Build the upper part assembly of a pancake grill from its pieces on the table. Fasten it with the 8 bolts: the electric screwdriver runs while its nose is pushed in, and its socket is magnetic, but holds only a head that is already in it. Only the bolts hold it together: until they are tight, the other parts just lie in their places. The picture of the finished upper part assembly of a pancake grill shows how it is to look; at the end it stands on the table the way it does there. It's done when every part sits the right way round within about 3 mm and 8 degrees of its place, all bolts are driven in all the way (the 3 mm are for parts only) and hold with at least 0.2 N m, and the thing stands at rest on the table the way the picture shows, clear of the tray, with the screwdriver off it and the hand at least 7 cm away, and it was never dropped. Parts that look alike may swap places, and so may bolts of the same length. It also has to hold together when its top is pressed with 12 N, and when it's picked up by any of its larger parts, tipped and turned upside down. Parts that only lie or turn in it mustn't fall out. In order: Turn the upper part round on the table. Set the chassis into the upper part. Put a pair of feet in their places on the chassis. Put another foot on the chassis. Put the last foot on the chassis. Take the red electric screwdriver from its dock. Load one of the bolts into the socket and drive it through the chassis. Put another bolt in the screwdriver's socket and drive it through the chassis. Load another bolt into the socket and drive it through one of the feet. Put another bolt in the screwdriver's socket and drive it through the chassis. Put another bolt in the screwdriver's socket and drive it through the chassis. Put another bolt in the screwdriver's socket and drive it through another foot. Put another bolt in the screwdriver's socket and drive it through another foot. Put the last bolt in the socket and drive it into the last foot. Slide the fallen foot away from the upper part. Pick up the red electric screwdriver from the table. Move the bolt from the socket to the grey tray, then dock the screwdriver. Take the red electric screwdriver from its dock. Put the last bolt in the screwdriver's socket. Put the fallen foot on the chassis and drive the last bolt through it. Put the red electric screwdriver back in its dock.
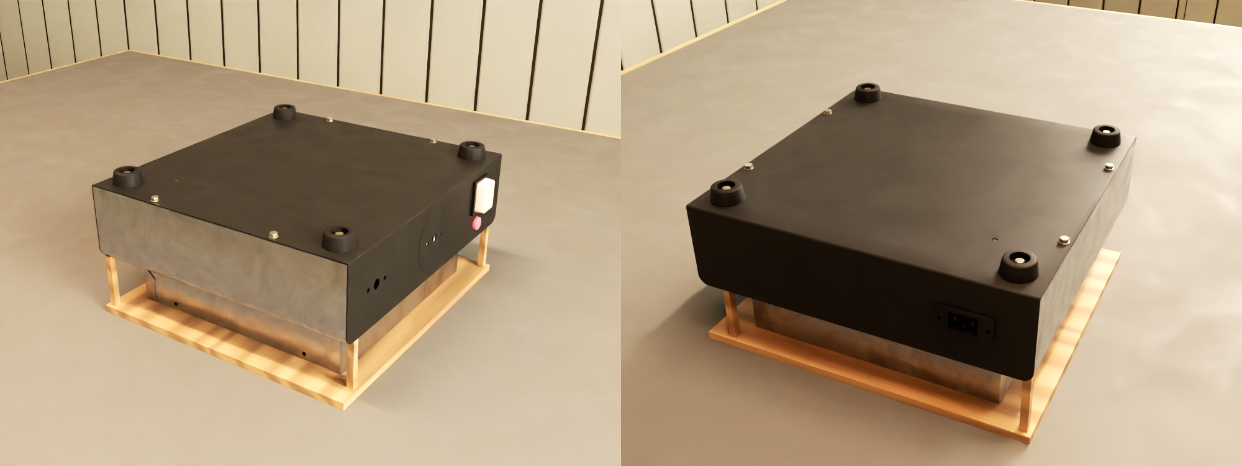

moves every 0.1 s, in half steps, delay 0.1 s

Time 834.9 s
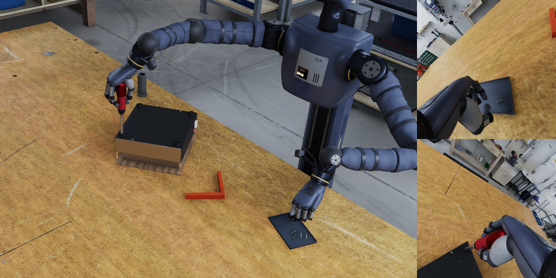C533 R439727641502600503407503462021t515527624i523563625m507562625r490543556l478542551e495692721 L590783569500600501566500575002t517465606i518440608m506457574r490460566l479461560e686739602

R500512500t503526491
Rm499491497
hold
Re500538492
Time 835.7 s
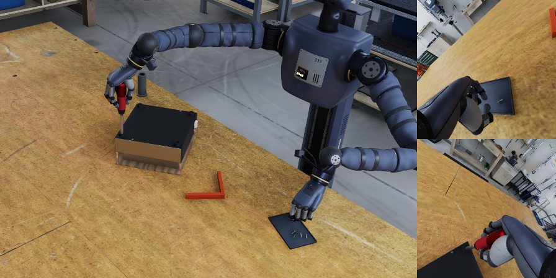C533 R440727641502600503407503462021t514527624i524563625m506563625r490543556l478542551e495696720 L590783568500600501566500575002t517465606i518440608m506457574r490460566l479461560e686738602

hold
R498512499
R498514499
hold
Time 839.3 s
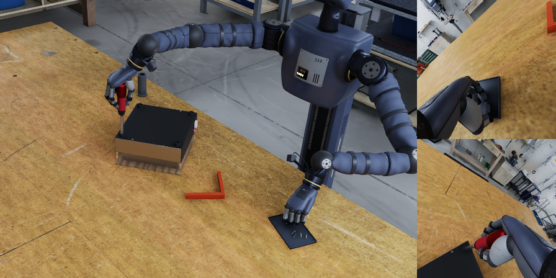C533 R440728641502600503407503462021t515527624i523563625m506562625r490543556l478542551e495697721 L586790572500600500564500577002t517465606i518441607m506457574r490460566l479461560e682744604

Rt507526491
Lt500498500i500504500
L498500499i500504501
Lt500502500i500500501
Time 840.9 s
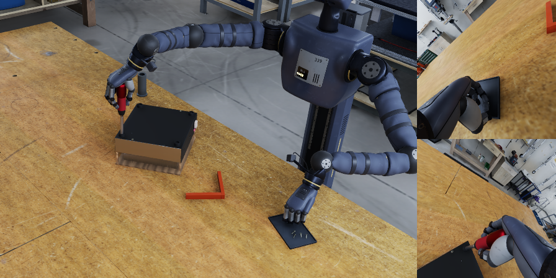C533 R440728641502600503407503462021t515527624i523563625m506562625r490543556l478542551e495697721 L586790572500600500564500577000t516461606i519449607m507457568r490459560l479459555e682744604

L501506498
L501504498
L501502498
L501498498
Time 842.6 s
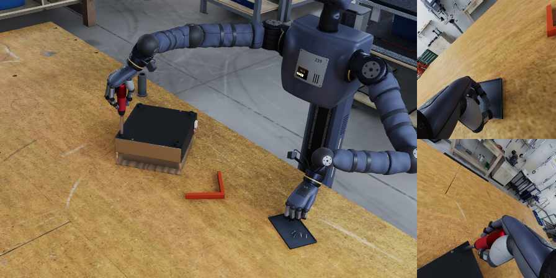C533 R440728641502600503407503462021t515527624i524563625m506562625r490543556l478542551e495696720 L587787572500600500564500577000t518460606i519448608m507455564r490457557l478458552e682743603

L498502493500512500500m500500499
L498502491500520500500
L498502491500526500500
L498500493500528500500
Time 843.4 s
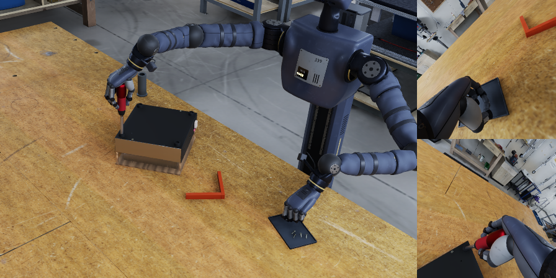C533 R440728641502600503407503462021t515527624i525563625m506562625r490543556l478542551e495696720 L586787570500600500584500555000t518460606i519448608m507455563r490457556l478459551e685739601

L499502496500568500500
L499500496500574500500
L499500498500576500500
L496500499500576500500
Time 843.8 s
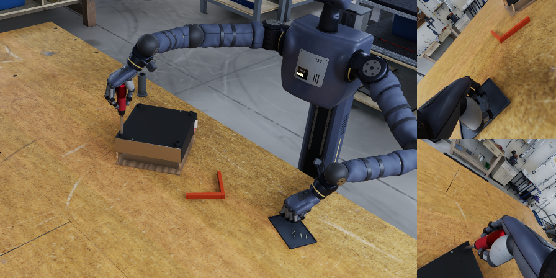C533 R440728641502600503407503462021t515527624i525563625m506562625r490543556l478542551e495696720 L587787569500600500599500512000t518460606i519448608m507455563r490457556l478459551e684735599

L496500501500576500500
L496500501500578500500
L498500499500578500500
L498502499500578500500
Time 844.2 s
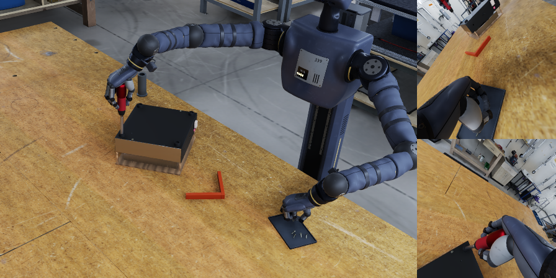C533 R440728641502600503407503462021t515527624i525563625m506562625r490543556l478542551e495696720 L586787570500600500590500457000t518460606i519449608m507455563r490457556l478459551e673736596

L498502499501576498500
L496502499501572498500
Rt507527491 L496504499501564498500
Rm500490496 L498508499498552499500
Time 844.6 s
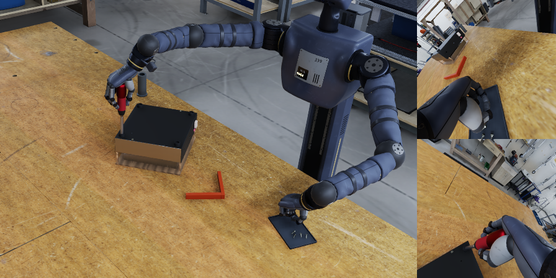C533 R440728641502600503407503462021t515527624i525563625m506562624r490543556l478542551e495696720 L586787570500600501554501416000t518460606i519449608m507455563r490457556l478459551e657734594

L498510499498534499500t500491495
L499512498501518498500
Rt506526491 L499510498501508498500
L498510499
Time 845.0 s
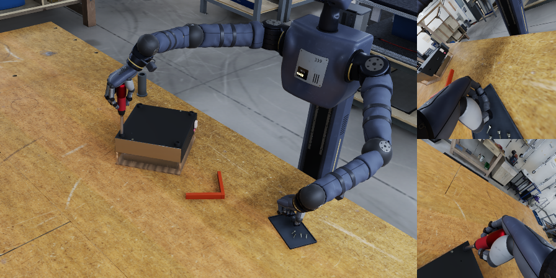C533 R440728641502600503407503462021t515527624i525563625m506562625r490543556l478542551e495696720 L586788570500600501529501404000t518460606i519449608m507455563r490457556l478459551e648733594

hold
L498504499
Lt500496498i501505497
Lt500501500i500501500
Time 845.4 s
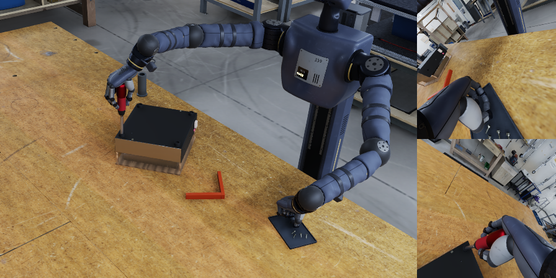C533 R440728641502600503407503462021t515527624i525563625m506562625r490543556l478542551e495696720 L586789570500600500528500404000t518460606i519449608m507455563r490457556l478459551e647733594

Lt500502500i500498500
Lt500503500i500497500
Lt500504500i499495500
Li499493500m500501505r500501502l500500501
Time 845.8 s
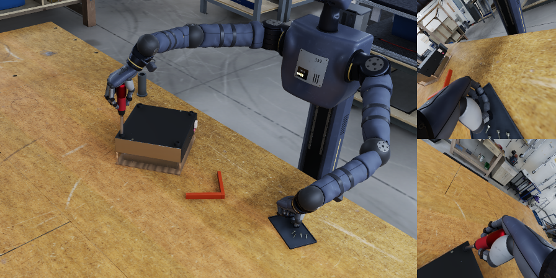C533 R440728641502600503407503462021t515527624i525563625m506562625r490543556l478542551e495696720 L586790570500600500528500404000t518462606i519447608m507455563r490457556l478459551e647733594

Lm500501506r500502506l501502505
Lm500500506r500502506l501501504
Lm499500506r500500502l501502504
Rt507526491 Lm499501505r500501503l501501503
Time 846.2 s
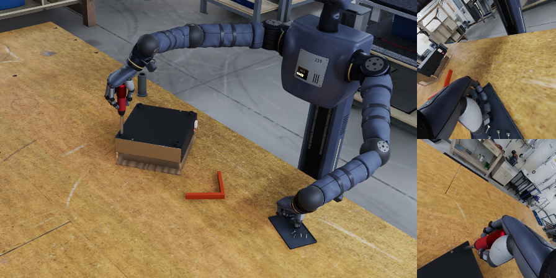C533 R440728641502600503407503462021t515527624i525563625m506562625r490543556l478542551e495696720 L586790570500600500528500404002t518465606i518441608m507456568r490459561l478460555e647733594

Lm500500502r500501503
Lm500500502r500501504
Ri496483494 L498498499500498500500t499500500l500500502
L500492500500494500500
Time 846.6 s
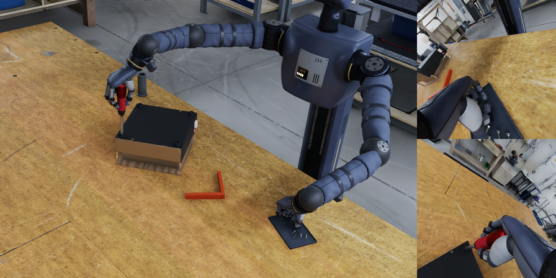C533 R440728641502600503407503462021t515527624i525563625m506562625r490543556l478542551e495696720 L586790570500600500528500404002t518465606i518440608m506456572r490460565l479461558e647733594

L500484500500484500500e524492494
Rt506527491 L499476498500474500500
L498474499500466500500
L500484500500462500500
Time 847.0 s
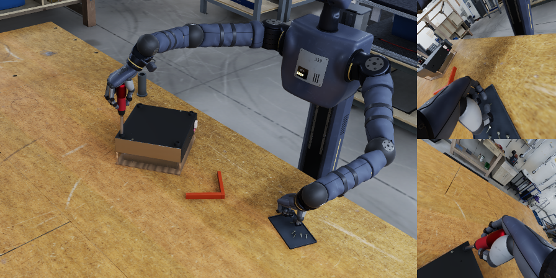C533 R440728641502600503407503462021t515527624i523563625m506562625r490543556l478542551e495696720 L586786570500600500538500408002t517465606i518440608m506456574r490460566l479461559e652732594

L501488498500462500500
L499492498502462501500
L498492499500448500500
L498496499500424500500
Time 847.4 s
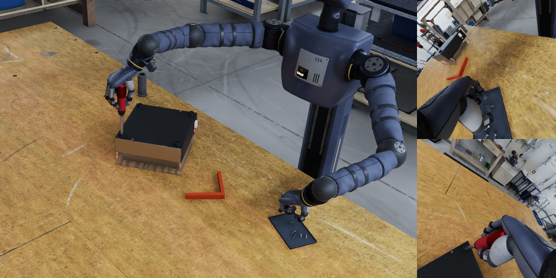C533 R440728641502600503407503462021t515527624i523563625m506562625r490543556l478542551e495696721 L586783570500600500562500422002t517465606i518440608m506456574r490460566l479461559e661733594

L501498498500408500500
L498500499500402500500e586494513
L498502499499404502500
L498502501499408502500e553506519
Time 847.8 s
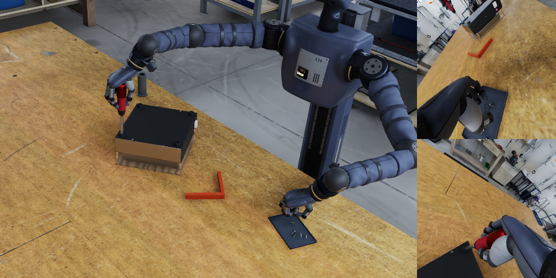C533 R440728641502600503407503462021t515527624i523563625m506562625r490543556l478542551e495696720 L586782569501600500596499474002t517465606i518440608m506456574r490460566l479461559e678733596

L495500503499410502500e527540530
L496502501500406500500e503562536
L498504499500402500500
L499502498500400500500
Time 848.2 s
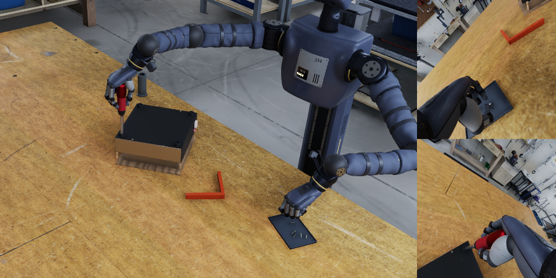C533 R440728641502600503407503462021t515527624i523563625m506562625r490543556l478542551e495696720 L586782570500600500592500540002t517465606i518440608m506456574r490460566l479461559e684740602

L497500497500402500500
L497502497500424500500
L498502499501450498500
L500502500501464498500
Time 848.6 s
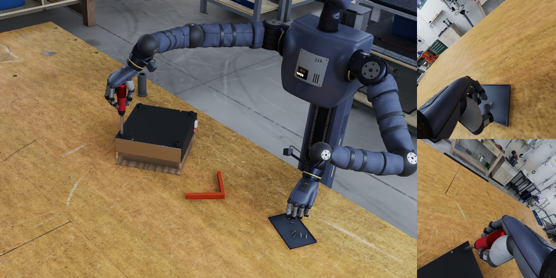C533 R440728641502600503407503462021t515527624i523563625m506562625r490543556l478542551e495696721 L586782570499600500547500588002t517465606i518440608m506456574r490460566l479461559e677749606

L500502500501468498500
L500504500501468498500
L498502499500468500500e473506501
L502502501499468502500
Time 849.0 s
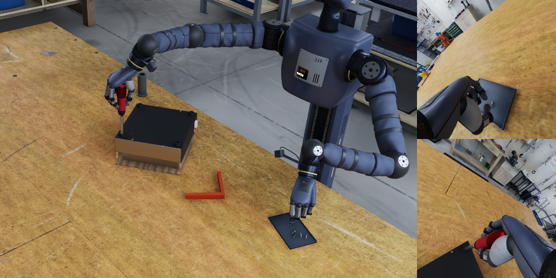C533 R440728641502600503407503462021t515527624i523563625m506562625r490543556l478542551e495696720 L586782570499600500523500597002t517465606i518440608m506456574r490460566l479461559e671753607

L506502500501470504500
L506502500500470506500
L506502502500470506500
Rt505527491 L508502502500476508500
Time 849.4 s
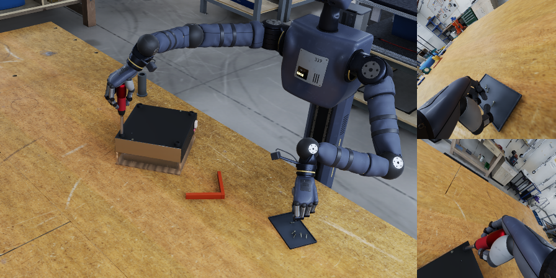C533 R440728641502600503407503462021t515527624i523563625m506562625r490543556l478542551e495696721 L588782570495600500500500600002t517465606i518440608m506456574r490460566l479461559e667754608

L510500503499482512500
L512502503499484512500
Ri498483494 L513502504498484514500
L515502504498484516500
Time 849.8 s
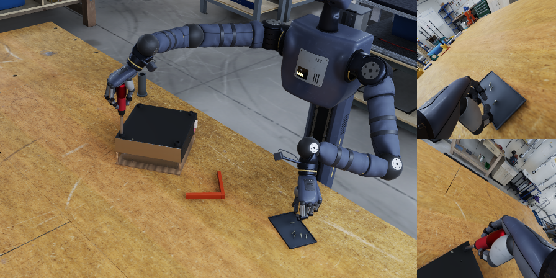C533 R440728641502600503407503462021t515527624i523563625m506562625r490543556l478542551e495696721 L590782571487599498485500599002t517465606i518440608m506456574r490460566l479461559e668757611

L518504503497486518500e534506513
L514504502496488515500
Rt506526491i496484494 L510502503497492510500
hold
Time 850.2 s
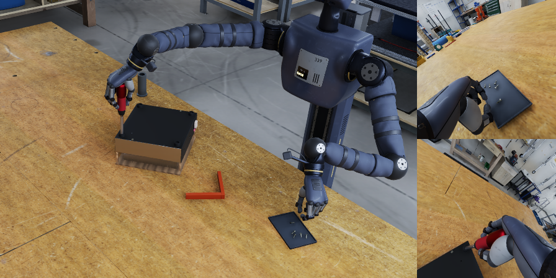C533 R440728641502600503407503462021t515527624i525563625m506562625r490543556l478542551e495696721 L593782571476597493474500597002t517465606i518440608m506456574r490460566l479461559e675759614

hold
L498502499500500500500
Rt506527491
hold
hold
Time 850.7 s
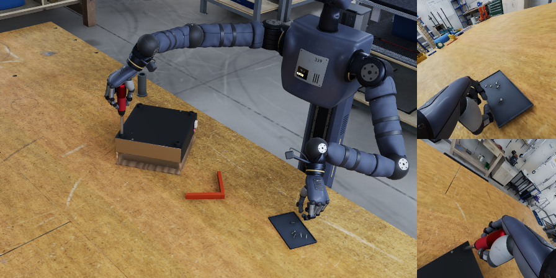C533 R440728641502600503407503462021t515527624i524563625m506562625r490543556l478542551e495696721 L593782572474596492473500596002t517465606i518440608m506456574r490460566l479461559e676759615

R500516500t505524492i498485495m500491496
R500512500t502511497i499493498m500496498
R498508499t500499500i500501500m500501500
R501502498t500498500i499502500m500502500
R502496499t500497500i499503500m500503500
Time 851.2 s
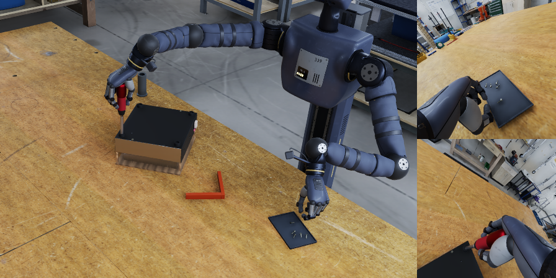C533 R440728641502600503407503462024t515525624i524564625m506563625r490543556l478542551e495696721 L593783572474596492473500596002t517465606i518440608m506456574r490460566l479461559e676759615

R505496497t500497500i500504500m500504500 L498500499
R504500499t500496500i500505500m500506500r500498502l500499501
R504502499m500506500r500499504l500499503
Rm500504500l500499503
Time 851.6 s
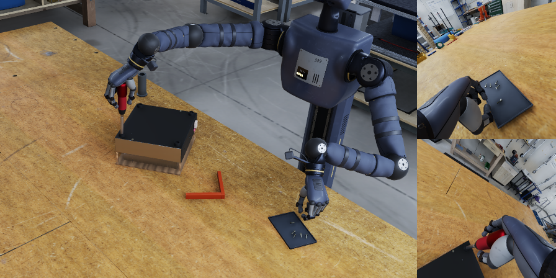C533 R441727641502600503407504462033t515521624i524570625m506569625r490542557l478541552e495696721 L593783571474596492473500596002t517465606i518440608m506456574r490460566l479461559e675759615

Rr500499507l501498506
Rt501500501i500499500m500499501r500499508l501498506
Ri500490500m500491500r500499506
Rt500504500i500499500m500499500r500500502l500500502
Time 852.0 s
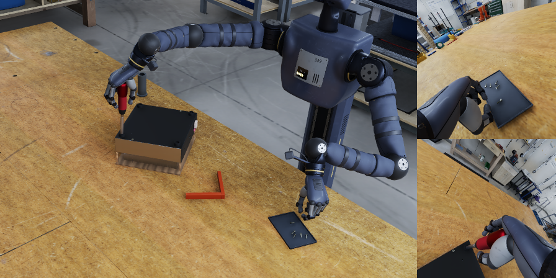C533 R441727641503600503407504462036t515520624i524570625m506571625r490540565l479539559e495696721 L593783571474596492473500596002t517465606i518440608m506456574r490460566l479461559e675759615

Rt500512498i499498499m500498499r500500498l500501499
Rt501519495i499496497m500497497r500500497l501500497
Rt502520494i499492497m500493497r500500497l501500497
Ri499493498r500500497l501500497
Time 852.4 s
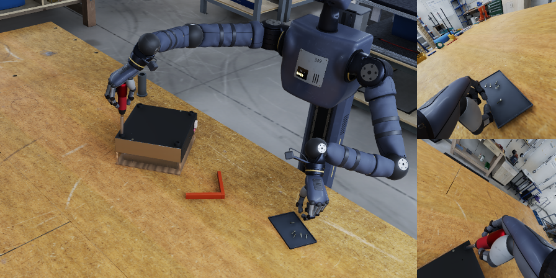C533 R441727641503600503407504462024t515528623i523566624m506567624r490540564l479539557e495696721 L593783571474596492473500596002t517465606i518440608m506456574r490460566l479461559e675759615

Rt502518495i499491498m500493498r500500497
R498500499r500500497l500500498
Rr500500497l500500498
Rl500500498
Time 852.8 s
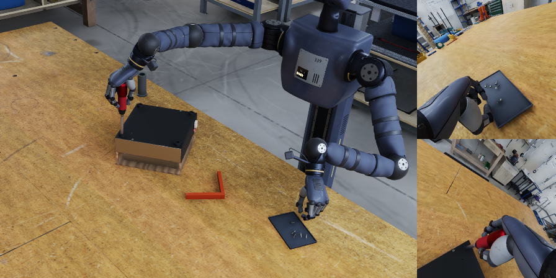C533 R441727641503600504407504462022t515528623i523566624m506566624r490540561l479539555e495696721 L593783571474596492473500596002t517465606i518440608m506456574r490460566l479461559e675759615

Rr500501497l500501498
Rl500501498
hold
Rr500501498l500501499
